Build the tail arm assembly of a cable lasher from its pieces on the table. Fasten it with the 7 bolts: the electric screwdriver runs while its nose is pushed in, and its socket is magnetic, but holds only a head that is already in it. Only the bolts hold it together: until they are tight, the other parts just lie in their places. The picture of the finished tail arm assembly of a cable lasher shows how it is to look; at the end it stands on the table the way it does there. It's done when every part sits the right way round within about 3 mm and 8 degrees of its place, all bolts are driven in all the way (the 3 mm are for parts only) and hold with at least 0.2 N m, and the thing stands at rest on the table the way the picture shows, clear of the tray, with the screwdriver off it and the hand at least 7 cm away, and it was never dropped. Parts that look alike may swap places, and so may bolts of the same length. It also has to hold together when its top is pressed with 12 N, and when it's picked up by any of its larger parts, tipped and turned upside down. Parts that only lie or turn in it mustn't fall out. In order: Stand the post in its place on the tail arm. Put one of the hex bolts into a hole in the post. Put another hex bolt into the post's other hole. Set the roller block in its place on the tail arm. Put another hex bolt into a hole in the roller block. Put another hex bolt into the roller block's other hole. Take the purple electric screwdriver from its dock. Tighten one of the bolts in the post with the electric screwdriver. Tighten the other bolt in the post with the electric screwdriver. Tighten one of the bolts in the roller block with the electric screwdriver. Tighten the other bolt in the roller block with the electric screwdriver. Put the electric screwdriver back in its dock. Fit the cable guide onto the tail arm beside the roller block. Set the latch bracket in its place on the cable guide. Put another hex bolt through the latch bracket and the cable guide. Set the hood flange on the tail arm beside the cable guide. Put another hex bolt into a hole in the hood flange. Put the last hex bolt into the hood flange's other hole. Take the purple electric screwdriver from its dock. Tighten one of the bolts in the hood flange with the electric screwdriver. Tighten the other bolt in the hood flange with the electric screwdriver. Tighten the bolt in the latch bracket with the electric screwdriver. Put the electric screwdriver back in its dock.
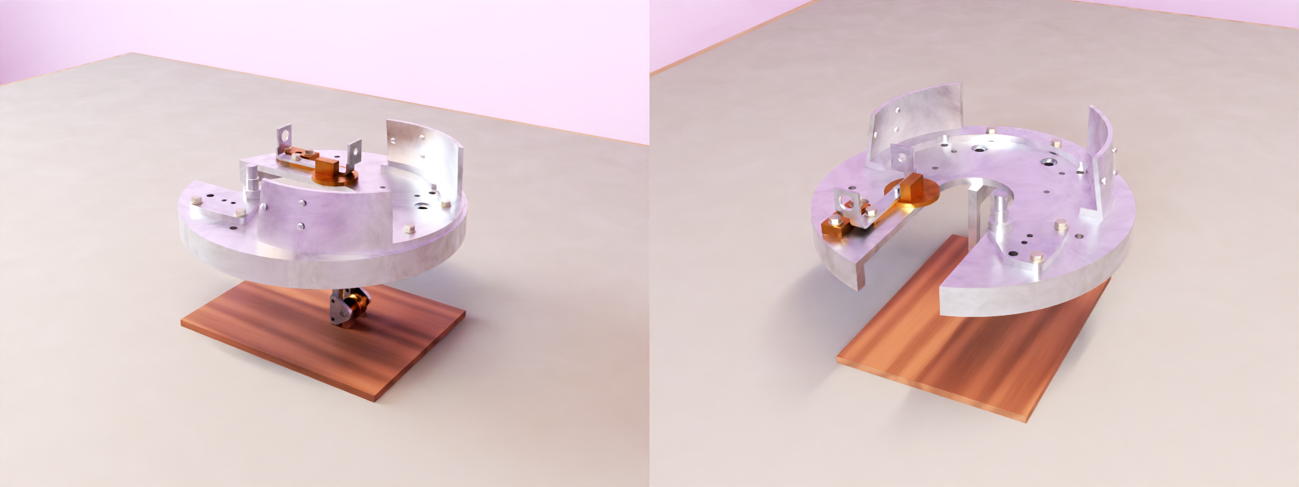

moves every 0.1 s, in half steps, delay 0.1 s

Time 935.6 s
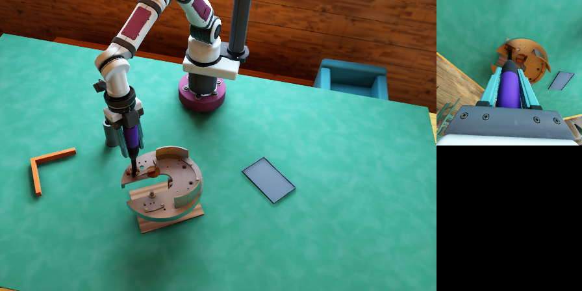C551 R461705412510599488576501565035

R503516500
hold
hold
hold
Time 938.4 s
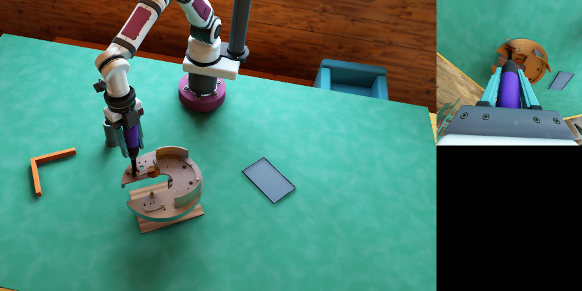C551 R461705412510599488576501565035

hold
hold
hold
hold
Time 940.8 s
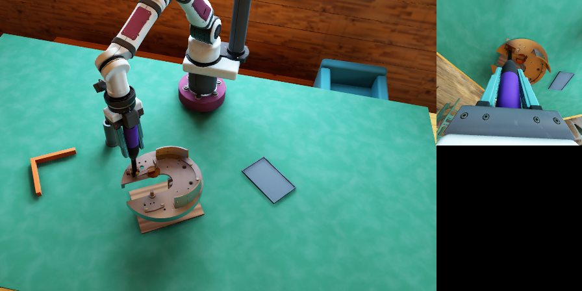C551 R461705412510599488576501565035

hold
hold
hold
hold
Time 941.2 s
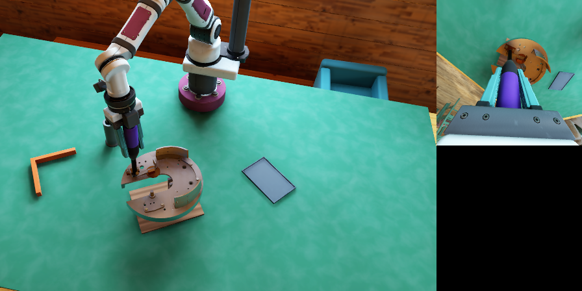C551 R461705412510599487576501565035

hold
hold
hold
hold
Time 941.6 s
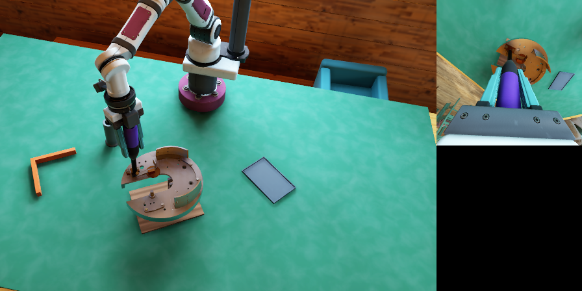C551 R461705412510599487576501565035

hold
hold
hold
hold
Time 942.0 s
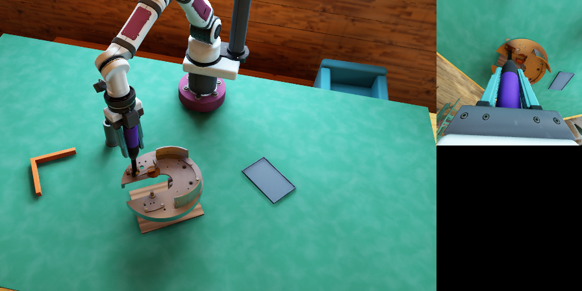C551 R461705412510599487576501565035

hold
hold
hold
hold
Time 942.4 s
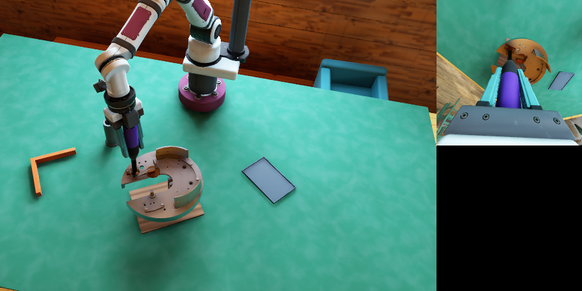C551 R461705412510599487576501565035

hold
hold
hold
hold
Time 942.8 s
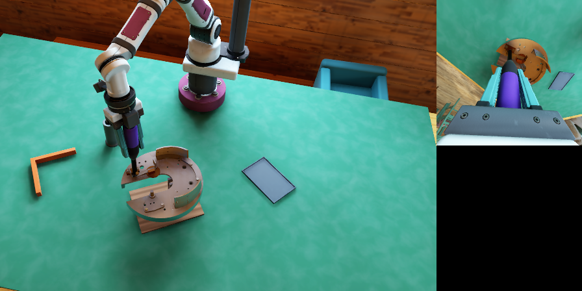C551 R461705412510599487576501565035

hold
hold
hold
hold
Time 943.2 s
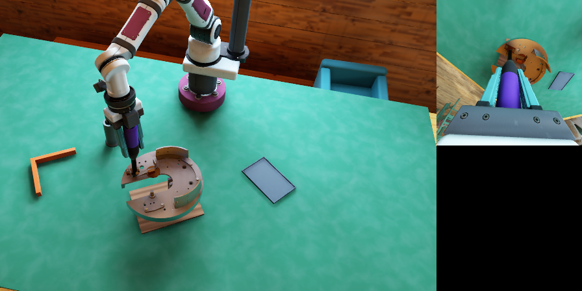C551 R461705412510599487576501565035

hold
hold
hold
hold
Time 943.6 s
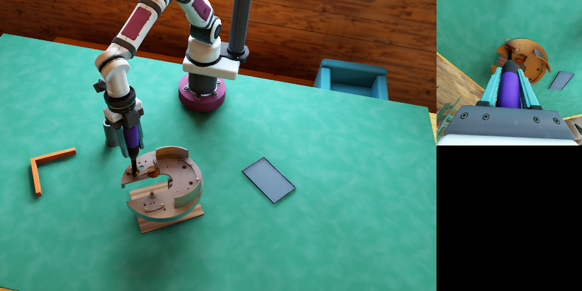C551 R461705412510599487576501565035

hold
hold
hold
hold
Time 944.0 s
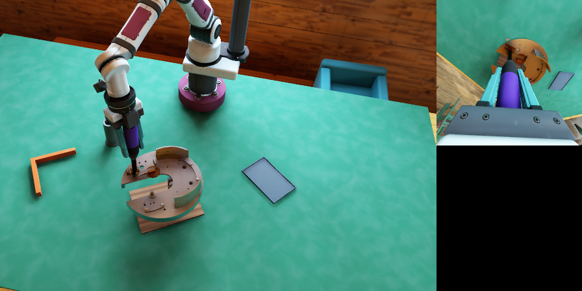C551 R461705412510599487576501565035

hold
hold
hold
hold
